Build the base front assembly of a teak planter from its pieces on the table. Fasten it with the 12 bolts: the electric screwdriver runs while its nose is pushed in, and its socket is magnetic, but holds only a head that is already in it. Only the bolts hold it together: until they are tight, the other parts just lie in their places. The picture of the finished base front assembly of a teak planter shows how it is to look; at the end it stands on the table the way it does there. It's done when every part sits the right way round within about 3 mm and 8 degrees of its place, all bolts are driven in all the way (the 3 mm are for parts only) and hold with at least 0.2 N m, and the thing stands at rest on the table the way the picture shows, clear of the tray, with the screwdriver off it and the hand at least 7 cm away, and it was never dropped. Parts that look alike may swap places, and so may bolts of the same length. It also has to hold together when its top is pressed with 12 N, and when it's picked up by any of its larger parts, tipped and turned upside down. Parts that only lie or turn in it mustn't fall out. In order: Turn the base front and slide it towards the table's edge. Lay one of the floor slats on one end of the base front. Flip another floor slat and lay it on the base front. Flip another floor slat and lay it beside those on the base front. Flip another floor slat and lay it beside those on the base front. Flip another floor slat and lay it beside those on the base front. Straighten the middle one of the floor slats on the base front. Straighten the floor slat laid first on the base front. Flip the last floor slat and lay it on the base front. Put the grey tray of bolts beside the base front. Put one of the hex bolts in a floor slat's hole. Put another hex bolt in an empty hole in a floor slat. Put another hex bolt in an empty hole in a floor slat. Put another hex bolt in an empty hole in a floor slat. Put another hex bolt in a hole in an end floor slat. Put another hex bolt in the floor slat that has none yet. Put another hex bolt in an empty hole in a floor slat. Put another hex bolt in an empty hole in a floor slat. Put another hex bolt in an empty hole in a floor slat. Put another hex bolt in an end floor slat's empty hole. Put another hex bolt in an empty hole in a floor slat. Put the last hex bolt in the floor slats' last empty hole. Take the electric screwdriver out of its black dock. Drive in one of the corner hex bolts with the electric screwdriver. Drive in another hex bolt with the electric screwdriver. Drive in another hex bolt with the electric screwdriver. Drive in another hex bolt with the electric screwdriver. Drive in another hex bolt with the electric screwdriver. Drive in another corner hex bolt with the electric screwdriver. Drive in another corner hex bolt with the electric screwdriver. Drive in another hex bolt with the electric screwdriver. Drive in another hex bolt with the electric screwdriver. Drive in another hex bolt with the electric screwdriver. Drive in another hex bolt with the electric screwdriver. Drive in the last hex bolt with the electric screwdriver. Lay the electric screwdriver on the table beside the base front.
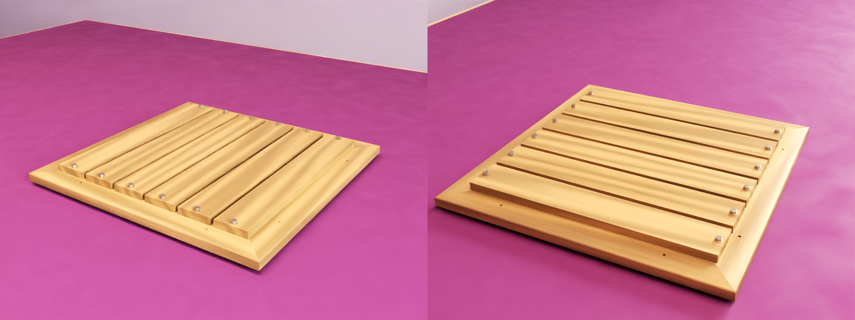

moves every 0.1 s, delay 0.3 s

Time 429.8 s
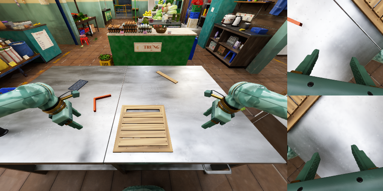C544 R573612314481598511551500586072e630554254 L414612312518598512551501414072e362549247 E499545

R456505489495520498500
R455505488495521498500
R453504488496522498500
R451503487496523498500
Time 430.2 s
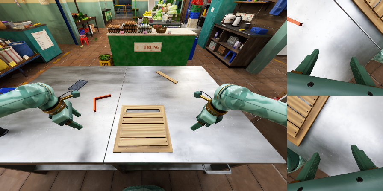C544 R561613311486599509568503573072e625558262 L414612312518598512551501414072e362549247 E499545

R450503486496522498500
R450504485496522497500
R450506486496523497500
R452508487497522497500
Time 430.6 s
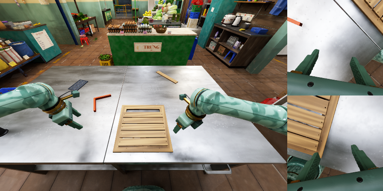C544 R539615305493600506590504544072e609564282 L414612312518598512551501414072e362549247 E499545

R457509488498520498500
R468514491498515499500
R481520494499509499500e479517503
R492527496499504500500
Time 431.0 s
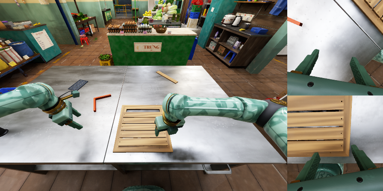C544 R518618299500600503599500514072e588564295 L414612312518598512551501414072e362549247 E499545

R499530498
R501526500
R500518500
R499509500
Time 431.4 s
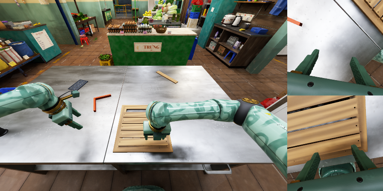C544 R511628296501600501600499502072e582572295 L414612312518598512551501414072e362549247 E499545

R500503500
hold
hold
hold
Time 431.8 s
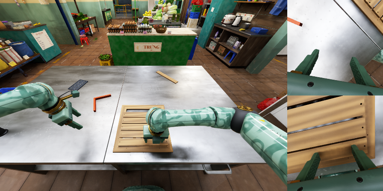C544 R511634296501600501600499502072e582575293 L414612312518598512551501414072e362549247 E499545

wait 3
R500500500
R500501500
R500501499
R500501499
R500501499500501500500
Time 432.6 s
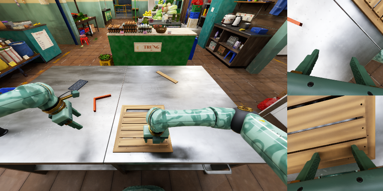C544 R511635296501600501600499502072e582575293 L414612312518598512551501414072e362549247 E499545

R500501500
R500501500
R500501499
R500502499
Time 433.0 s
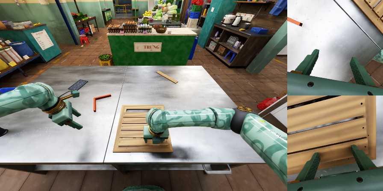C544 R511635296501600501600499501072e582576293 L414612312518598512551501414072e362549247 E499545

hold
R499501499
R499501498
R499501498501501500500
hold
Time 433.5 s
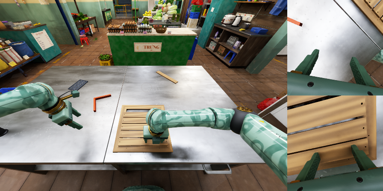C544 R511635296501600501600499501072e582576293 L414612312518598512551501414072e362549247 E499545

R500501498
hold
hold
R501500499
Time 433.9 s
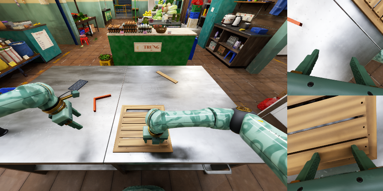C544 R511636296501600502600499500072e581576293 L414612312518598512551501414072e362549247 E499545

R501501500
hold
R500502501
hold
R499501500
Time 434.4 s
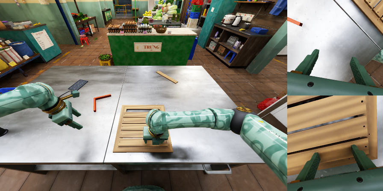C544 R511636296501600501600499500072e582576293 L414612312518598512551501414072e362549247 E499545

hold
hold
R500501499
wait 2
R501501500
hold
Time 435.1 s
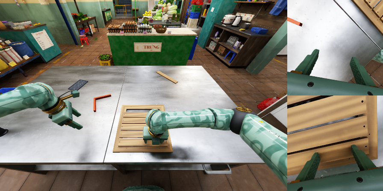C544 R511636296501600502600499500072e582576293 L414612312518598512551501414072e362549247 E499545

hold
hold
Re494459521
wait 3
R501497500
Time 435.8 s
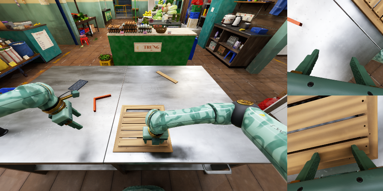C544 R511636296501600502600499500072e580566298 L414612312518598512551501414072e362549247 E499545

R501492500
R499485501
R499478501
R501476501500499500500
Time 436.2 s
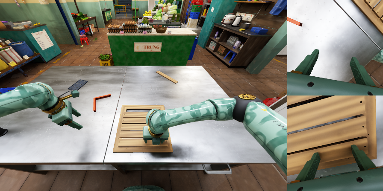C544 R511634296501600502600499500072e580564298 L414612312518598512551501414072e362549247 E499545

R506477501500497500500
R515482503500493501500
R526486505501489502500
R535491508502484502500
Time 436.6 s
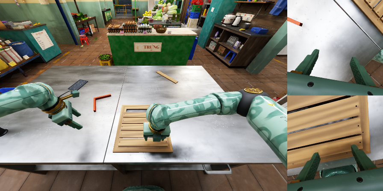C544 R512625296501600502600499502072e582558300 L414612312518598512551501414072e362549247 E499545

R542494510503481503500
R546494511503479503500
R548492513503479502500
R547492513503479502500
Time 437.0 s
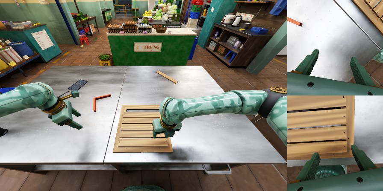C544 R525621300496600504597503524072e598556292 L414612312518598512551501414072e362549247 E499545

R546493513503479502500
R544493512504480502500
R542492512505480502500
R542491511505480501500
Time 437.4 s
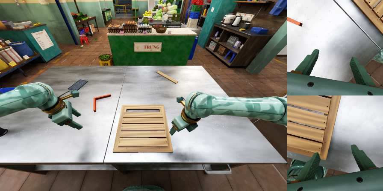C544 R545617306490599506585505552072e617553277 L414612312518598512551501414072e362549247 E499545

R543491511505480501500
R542492510505481502500
R540493509505482501500
R529494506503486500500
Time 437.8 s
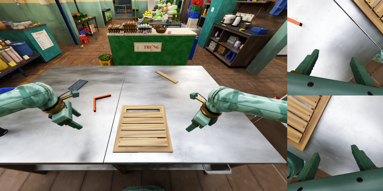C544 R563614311485598510566503575072e627550262 L414612312518598512551501414072e362549247 E499545

R518496504502492500500
R508498502501497500500
hold
hold
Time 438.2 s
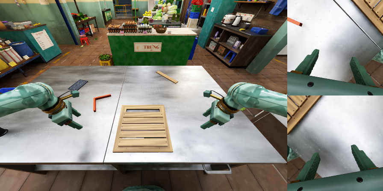C544 R575611315481598511550500587072e631547253 L414612312518598512551501414072e362549247 E499545

hold
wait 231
B500499502
B499494513
B498486530
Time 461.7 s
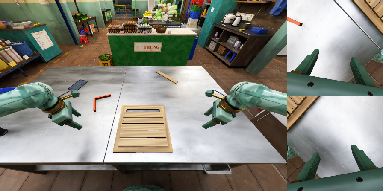C544 R576611315481598511550500587072e631547253 L414612312518598512551501414072e362549247 E499545

B497478547
B497474558
B497472561
B497474556
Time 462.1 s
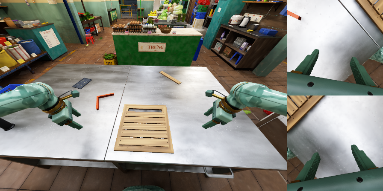C544 R576611315481598511550500587072e631547253 L414612312518598512551501414072e362549247 E499545

B497479545
B498487530
B499494515
B497493516
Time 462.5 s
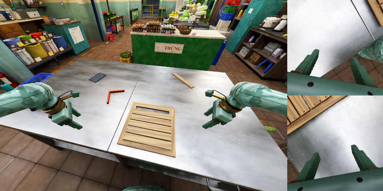C544 R575611315481598511550500587072e631547253 L414612312518598512551501414072e362549247 E499545

B494486531
B492479548
B491475558
B490474560
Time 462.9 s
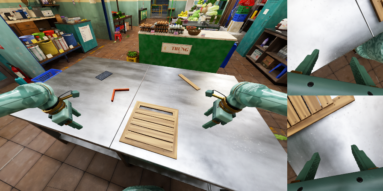C544 R576611315481598511550500587072e632547252 L415612312518598512551501414072e363549247 E499545

B490476556
B492481543
B496489525
hold
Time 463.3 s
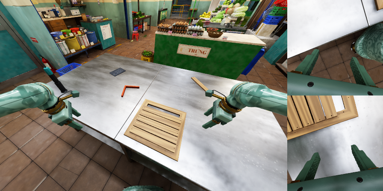C544 R575611315481598511550500587072e631547253 L414612312518598512551501414072e362549247 E499545

L499501501500500500500
hold
hold
hold
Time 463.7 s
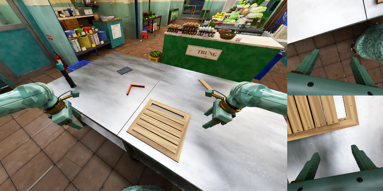C544 R576611315481598511550500587072e631547253 L414612312518598512551501414072e362549247 E499545

hold
hold
hold
hold
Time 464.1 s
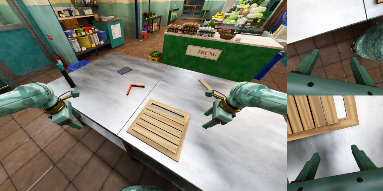C544 R576611315481598511550500587072e631547253 L414612312518598512551501414072e362549247 E499545

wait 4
R500499500 L500499500
Re501504500 Le499504500
hold
R500499499e502509499 L500499499e498508500
Re502510499 Le498510500
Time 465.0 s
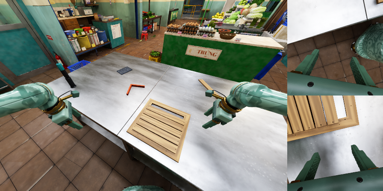C544 R576611315481598511550500587072e631548253 L414611312518598512551501414072e362549247 E499545

Re502513500 Le498512500
Re502512501 Le498511501
Re502514501 Le498513501
R500499500e502515501 L500499500e498515501
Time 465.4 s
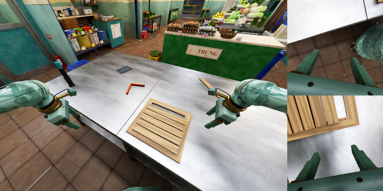C544 R576605312481598511550500587072e632546250 L414606309518598512551501414072e361548244 E499545

Re502516502 Le498516502
Re502517503 Le498517503
Re502518503 Le498517503
Re502519503 Le498518504
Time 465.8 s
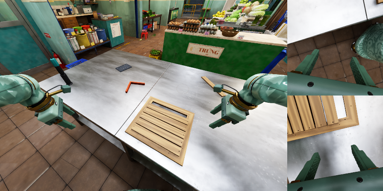C544 R576597309481598511550500587072e633545247 L415598306518598513551501414072e360546241 E499545

Re501519504 Le498518504
Re501518505 Le499518504
Re501518505 Le499518505
Re501518506 Le499518506
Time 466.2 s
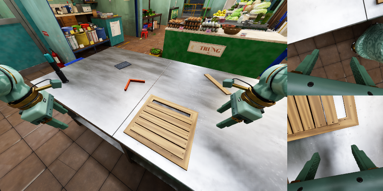C544 R576587303481597511550500587072e634542243 L415587301518598513551501414072e360543237 E499545

Re501517506 Le499517506
Re500516506 Le499515506
Re500514506 L500500499e500514505
R500501499e500513505 L500501499e500513505
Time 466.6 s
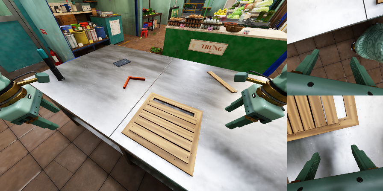C544 R576577298481598511550500587072e634540240 L415578295518598513551501414072e359541234 E499545

R500501500e500511505 Le500511505
hold
Re500507504 Le500507504
R500501499 L500500500
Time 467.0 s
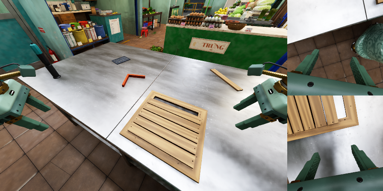C544 R576570294481597511550500587072e634538238 L415571291518598513552501414072e359539232 E499545

hold
R500499500
hold
hold
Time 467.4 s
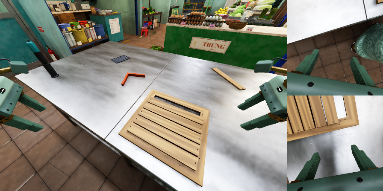C544 R576568292481598511550500587072e634537237 L415568290518598512552501414072e359538231 E499545

R500501500
hold
L500500499
E495496
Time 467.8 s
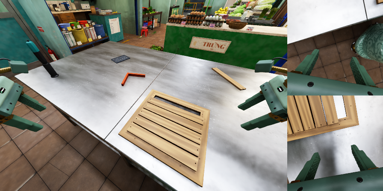C544 R576568293481598511550500587072e634537237 L415568290518598512551501414072e359538231 E499545

E476479
E445450
E412419
E388397
E381390
